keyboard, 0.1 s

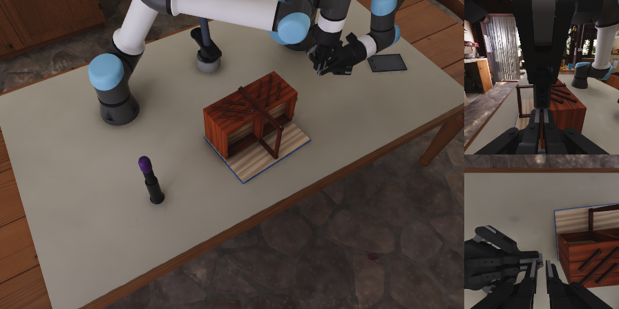R 288 851 919, 0 100 0, -87 0 -49, 13. L 309 889 931, -86 13 -49, -49 0 87, 3. Camera 1119, 0 83 55, 100 0 0

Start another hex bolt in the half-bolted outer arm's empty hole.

R> f1
